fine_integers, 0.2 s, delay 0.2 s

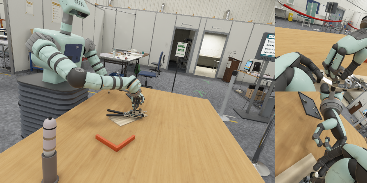R 580 -33 50, 1 -1 -100, 31 95 -1, 13, tips 13 27 104, 20 52 105, 6 52 105. L 574 16 55, -22 -84 -50, -97 26 0, 5, tips 15 -27 90, 15 -52 92, 5 -36 62. Base. Camera 739 -945 449, -16 94 -30, 97 21 14
57992,-3309,4998,4889,30968,-111,1305,1302,2665,10398,2026,5214,10487,566,5247,10504,57411,1627,5459,13391,-17410,7754,473,1473,-2696,9024,1504,-5211,9171,530,-3647,6242,0,0,0

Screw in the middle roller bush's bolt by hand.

58081,-3148,5097,-4633,31126,69,1312,1301,2677,10396,2027,5220,10486,568,5213,10514,57422,1662,5447,13383,-17406,7755,425,1492,-2745,9033,1501,-5220,9171,527,-3655,6197,-6,-12,-2
